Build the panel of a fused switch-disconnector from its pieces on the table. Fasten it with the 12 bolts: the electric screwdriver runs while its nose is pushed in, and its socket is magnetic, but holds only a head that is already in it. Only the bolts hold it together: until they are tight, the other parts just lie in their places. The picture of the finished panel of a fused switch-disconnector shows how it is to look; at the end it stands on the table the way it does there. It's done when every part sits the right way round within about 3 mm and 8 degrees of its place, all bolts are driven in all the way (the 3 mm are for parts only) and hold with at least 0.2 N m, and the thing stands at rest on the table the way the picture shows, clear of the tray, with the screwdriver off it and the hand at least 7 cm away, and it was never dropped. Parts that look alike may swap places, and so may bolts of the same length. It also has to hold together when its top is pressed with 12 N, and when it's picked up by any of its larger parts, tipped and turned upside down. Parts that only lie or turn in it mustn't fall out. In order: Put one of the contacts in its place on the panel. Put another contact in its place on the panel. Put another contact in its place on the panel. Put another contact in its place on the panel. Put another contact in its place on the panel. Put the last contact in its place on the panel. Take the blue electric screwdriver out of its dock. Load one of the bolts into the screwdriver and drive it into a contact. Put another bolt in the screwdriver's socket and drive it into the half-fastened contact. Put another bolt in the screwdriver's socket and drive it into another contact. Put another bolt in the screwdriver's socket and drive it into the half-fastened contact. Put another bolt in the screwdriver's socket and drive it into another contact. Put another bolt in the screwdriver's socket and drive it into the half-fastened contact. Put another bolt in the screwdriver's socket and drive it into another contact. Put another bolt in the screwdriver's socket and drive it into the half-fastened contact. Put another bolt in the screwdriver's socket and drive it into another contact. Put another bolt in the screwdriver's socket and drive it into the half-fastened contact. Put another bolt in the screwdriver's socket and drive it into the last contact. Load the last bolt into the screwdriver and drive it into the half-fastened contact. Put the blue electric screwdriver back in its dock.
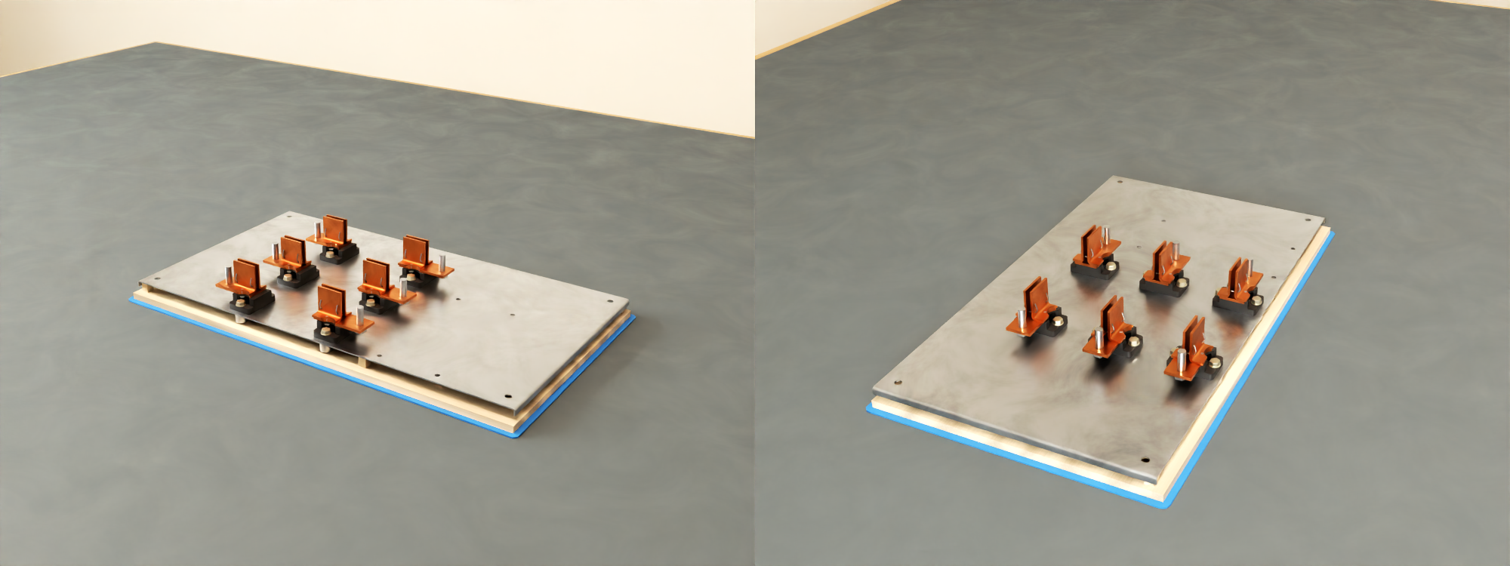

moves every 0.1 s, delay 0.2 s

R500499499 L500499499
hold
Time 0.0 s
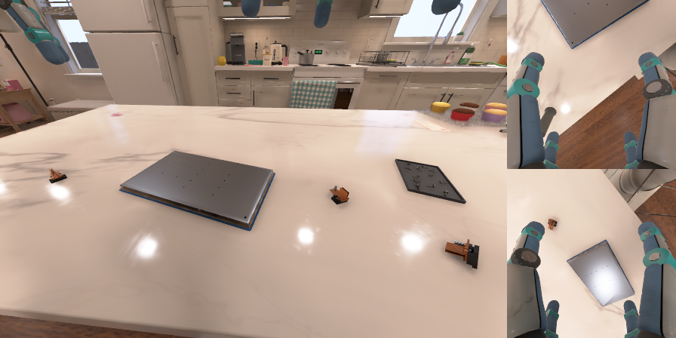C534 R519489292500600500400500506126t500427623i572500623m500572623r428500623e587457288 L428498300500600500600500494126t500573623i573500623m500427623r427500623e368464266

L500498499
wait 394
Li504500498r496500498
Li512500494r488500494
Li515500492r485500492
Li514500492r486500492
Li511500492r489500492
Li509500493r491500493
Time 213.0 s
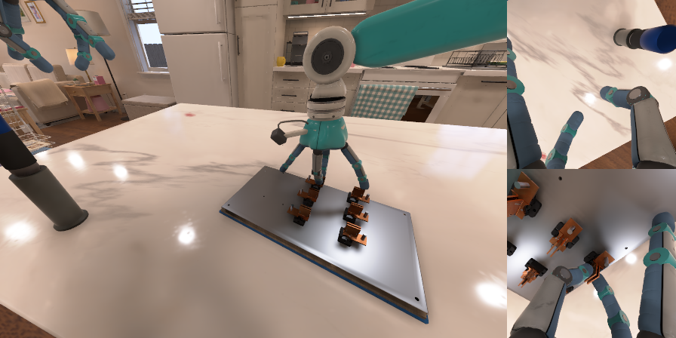C534 R540551320513599492553500585005t500492624i585500617m500510624r421500620e592477289 L430500326500600500476500403032t500523623i596500608m500477623r405500610e378462278

Rt500491500i504500498m500508500r494500496
Ri507500495m500506499r489500494
Rt500495499i508500494r489500493
Ri506500495r490500493
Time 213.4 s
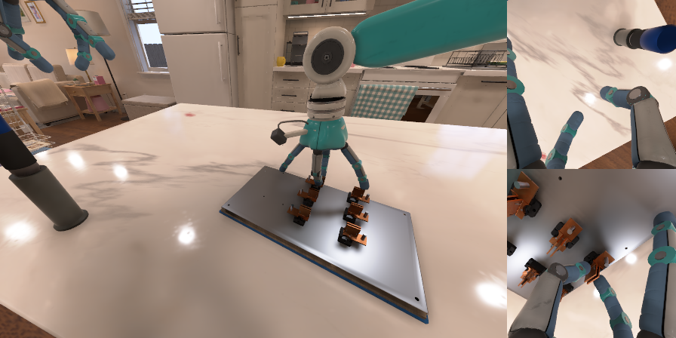C534 R540551320513599492553500585016t500486624i588500615m500515624r419500619e592477289 L430500326500600500476500403032t500523623i596500608m500477623r405500610e378462278

Ri503500497m500501500
Ri503500497r497500497
Ri503500497
Ri503500497
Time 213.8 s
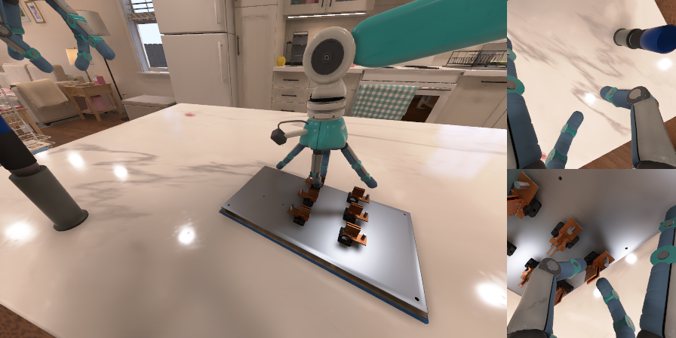C534 R540551320513599492553500585021t500483623i592500612m500518623r410500614e592477289 L430500326500600500476500403032t500523623i596500608m500477623r405500610e378462278

hold
R500495500r496500497
R500492500
R500487499r496500496
R500482499r497500497
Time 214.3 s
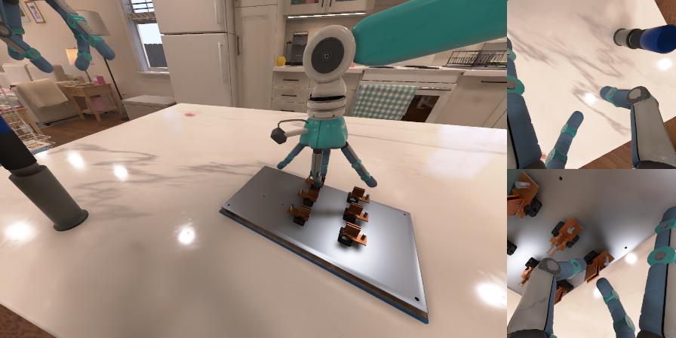C534 R540549320513599492553500585021t500483623i592500612m500518623r409500613e593476289 L430500326500600500476500403032t500523623i596500608m500477623r405500610e378462278

R500477499r497500497
R500475500
R499478499r496500497
R500484499
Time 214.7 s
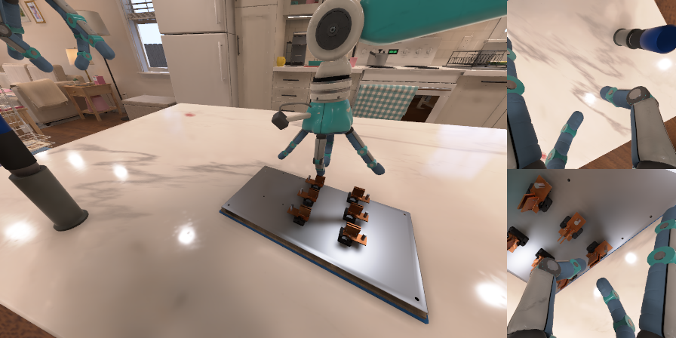C534 R540541320513599492553500585021t500483623i592500612m500518623r409500613e594472289 L430500326500600500476500403032t500523623i596500608m500477623r405500610e378462278

R500491499
Rr497500497
hold
Rr497500497
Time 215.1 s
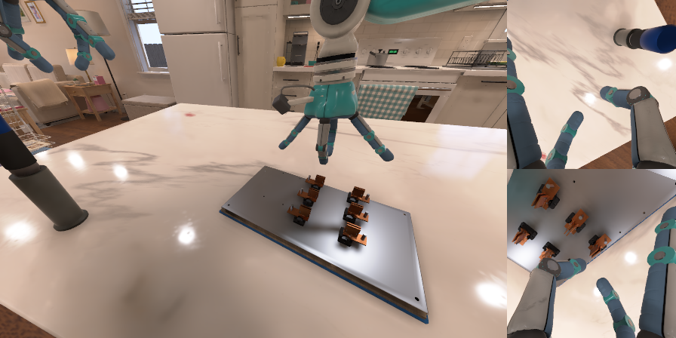C534 R540537320513599492553500585021t500483623i592500612m500518623r407500612e594470289 L430500326500600500476500403032t500523623i596500608m500477623r405500610e378462278

Rr498500498
hold
Rr497500497
Rt500492503m500508503
Rt500474506m500526506
Rt500458503m500543503
Rt500458498m500546497
Rt500469495
Rm500517495
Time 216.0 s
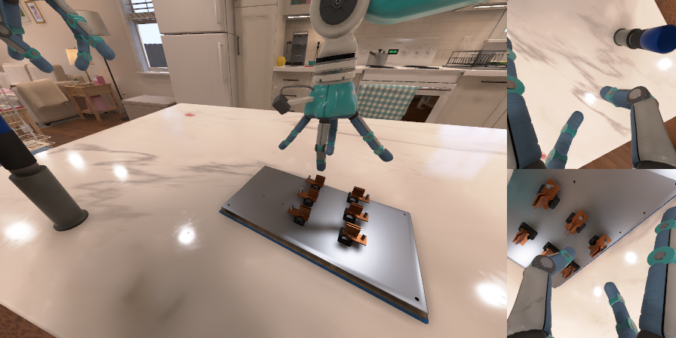C534 R540537320513599492553500585098t500443628i592500612m500555628r407500611e594470289 L430500326500600500476500403032t500523623i596500608m500477623r405500610e378462278

hold
Rt500498499m500503499
hold
hold
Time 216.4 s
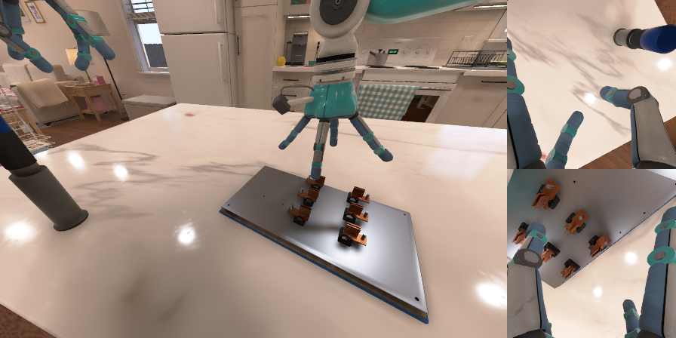C534 R540537320513599492553500585126t500428624i592500612m500572623r407500611e594470289 L430500326500600500476500403032t500523623i596500608m500477623r405500610e378462278

Lt500508503i496500503m500492503r502500502
Lt500525505i489500509m500475505r510500507
Lt500538502i482500512m500460502r518500511
Lt500540497i480500512m500459497r519500511
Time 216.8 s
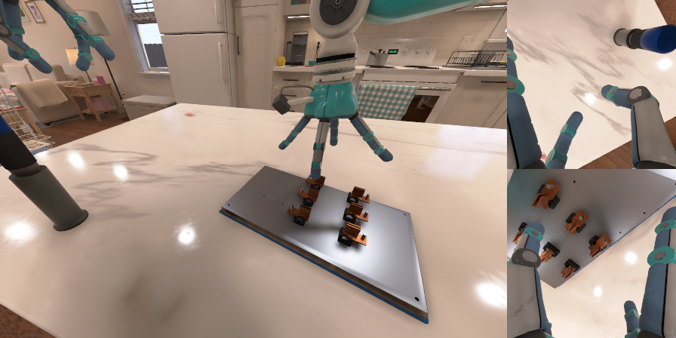C534 R540537320513599492553500585126t500427623i592500612m500573623r407500611e594470289 L430500326500600500476500403050t500532626i593500611m500468626r408500612e378462278

Lt500527495
hold
Li497500501
hold
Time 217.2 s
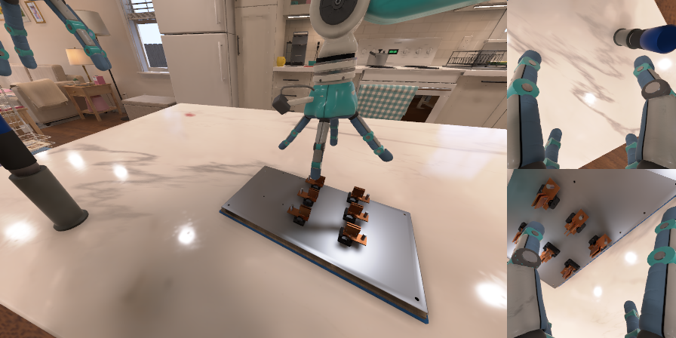C534 R540537320513599492553500585126t500427623i592500612m500573623r407500611e594470289 L430500326500600500476500403126t500572623i573500623m500429624r426500623e378462278

hold
Lr501500500
hold
hold
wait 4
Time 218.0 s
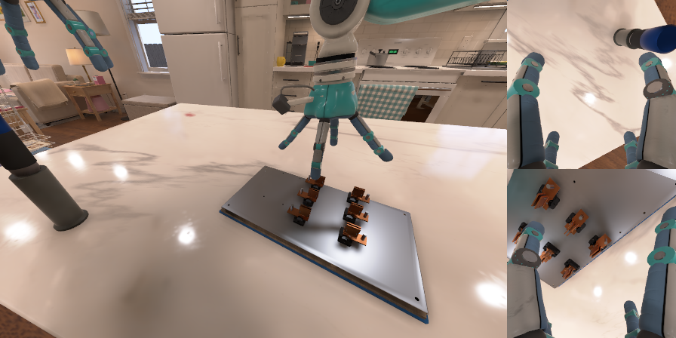C534 R540537320513599492553500585126t500427623i592500612m500573623r407500611e594470289 L430500326500600500476500403126t500573623i573500623m500428623r428500623e378462278

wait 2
L499498497t500493500i493500500m500506500r507500500
L497497493t500487500i488500500m500512500r512500500
L495495486t500488500i489500500m500511500r512500500
L491493477t500491500i489500500m500510500r511500500
R500498499 L486492469t500494500i490500500m500510500r510500500
L484490465t500495500i496500500m500504500r504500500
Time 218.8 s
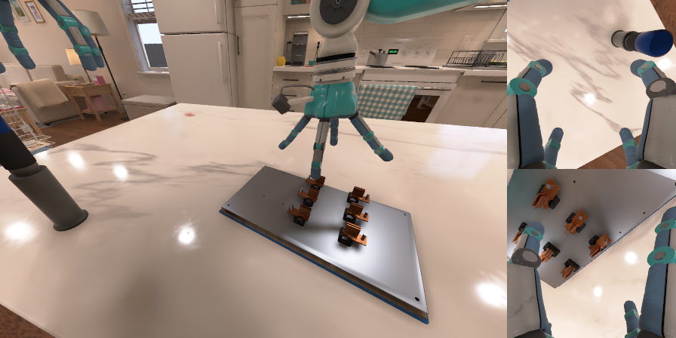C534 R540537320513599492553500585126t500427623i592500612m500573623r407500611e594470289 L428499322500600500476500403107t500560623i561500623m500439624r440500623e375461273

L485491465t500495500i496500500m500503500r504500500
L487493467t500502500i496500500m500503500r504500500
L489498472t500492500i478500498m500521498r522500498
L492505481499500499500t500476498i460500491m500541491r540500491
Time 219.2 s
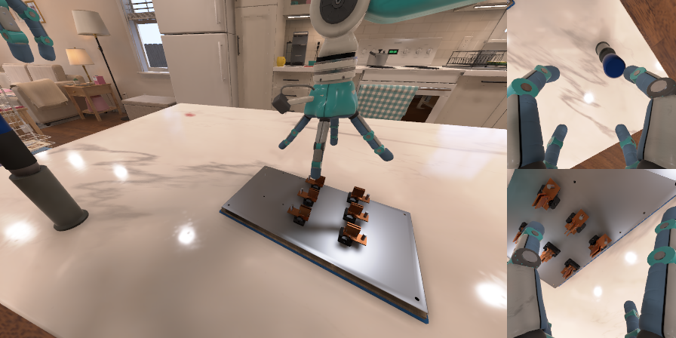C534 R540537320513599492553500585126t500427623i592500612m500573623r407500611e594470289 L422496307500600501476501403094t500554623i554500624m500446624r447500623e367456260

L495508489t500499500i504500500m500497500r496500500
L498508496t500507499
L500505499t500512500
hold
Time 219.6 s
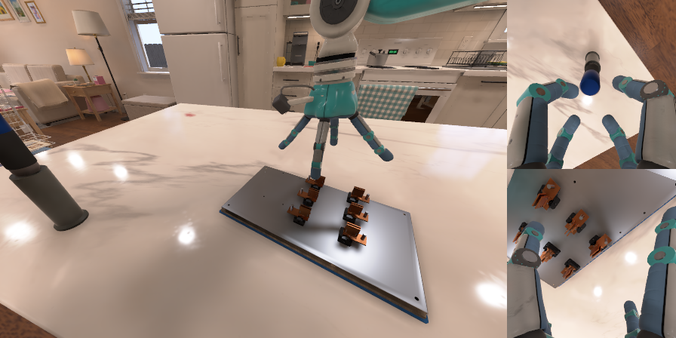C534 R540537320513599492553500585126t500427623i592500612m500573623r407500611e594470289 L419498300501600500476500403065t500544624i535500622m500465623r466500622e364454254

L500499499
hold
hold
hold
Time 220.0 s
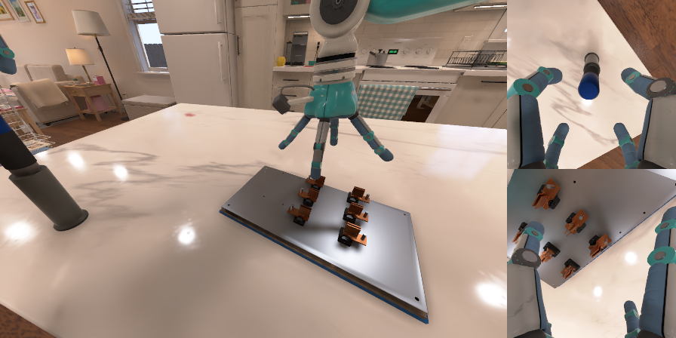C534 R540537320513599492553500585126t500427623i592500612m500573623r406500611e594470289 L419500300501600500476500403090t500552623i552500623m500448624r449500623e364454254

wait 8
L500499499500500501500
L501503499500500502500
Rr497500497 L503508499501500503500
L504517499501500503500
L503525499501500504500
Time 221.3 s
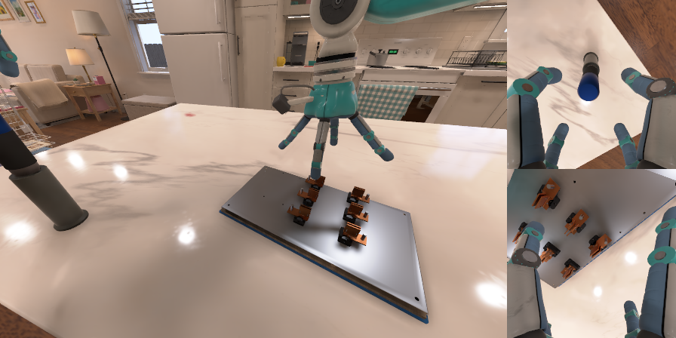C534 R540537320513599492553500585126t500427623i592500612m500573623r406500611e594470289 L419502300498600500476500403090t500552623i552500623m500448624r449500623e364455256

L501530499
L499530499500500501500
L498529499
L498526499t500495500i496500500m500503500r504500500
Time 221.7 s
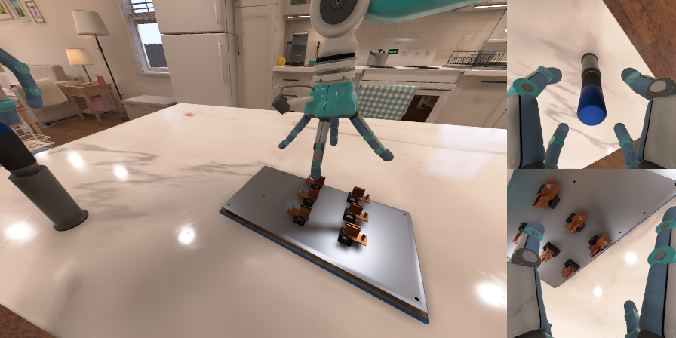C534 R540537320513599492553500585126t500427623i592500612m500573623r407500611e594470289 L420514300494600500476499403090t500552623i552500623m500448624r449500623e364461258

L499519499t500487500i489500500m500511500r511500500
L499513499i489500500r511500500
L499507499t500491500i488500500m500511500r512500500
L500503499t500490500i488500500m500512500r511500500
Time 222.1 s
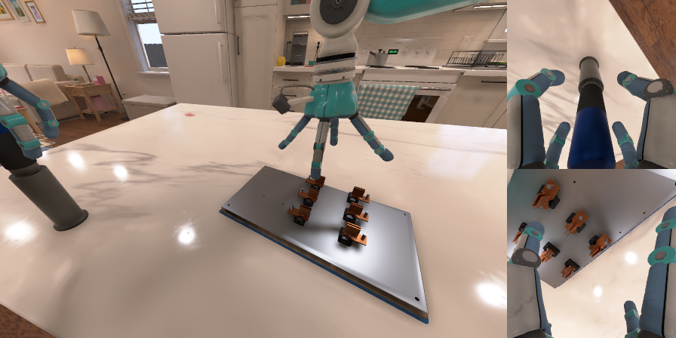C534 R540537320513599492553500585126t500427623i592500612m500573623r407500611e594470289 L419524300494600500476499403069t500540623i542500623m500457624r458500623e364465257

L500501499t500495499i493500499m500507499r507500499
Lt500483495i477500493m500524493r523500493
Lt500472488i463500481m500538481r538500481
L500498500t500473487i464500480m500536480r536500480
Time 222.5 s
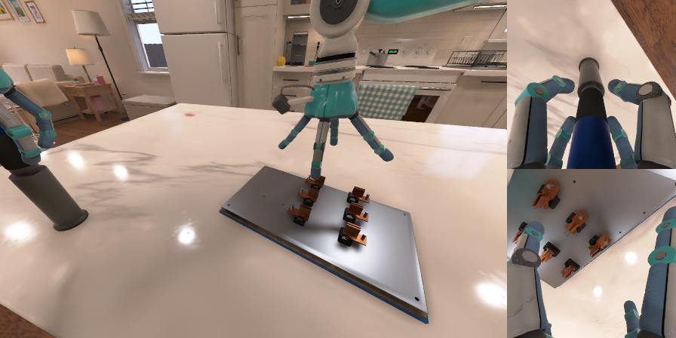C534 R540537320513599492553500585126t500427623i592500612m500573623r407500611e594470289 L419525300495600500476499403037t500526621i524500620m500475620r476500620e364466257

Lt500511505i513500505m500487505r487500505
Lt500515506i516500506m500483506r483500506
L500498499t500517506i518500506m500481506r481500506
Lt500507501i509500502m500491502r491500502
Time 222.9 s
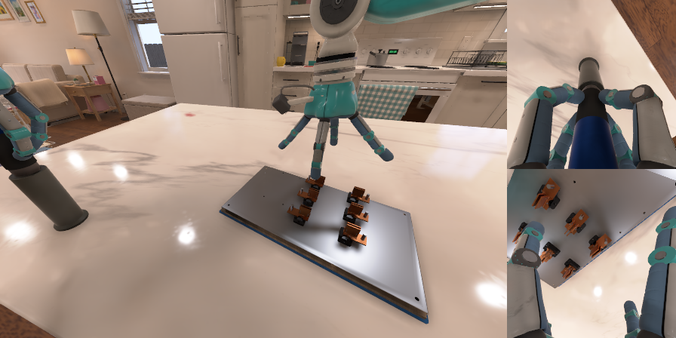C534 R540537320513599492553500585126t500427623i592500612m500573623r407500611e594470289 L419525300494600500476499403046t500530623i529500623m500471623r470500623e364466258

Lt500500499i501500500m500500499r500500499
L500499499t500497499i497500499m500503499
L500501499r503500499
L500504499
